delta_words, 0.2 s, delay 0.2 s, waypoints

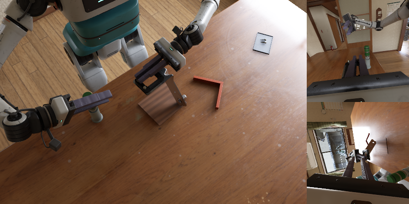R -149 752 406, 79 33 52, -41 91 4, 25. L -51 856 542, -77 17 -61, -62 -1 78, 11. Base. Camera 1828, 0 89 46, 100 0 0

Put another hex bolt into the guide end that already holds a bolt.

R right 0 tipaway 0 L left 1 down 1 open 6 B500500500
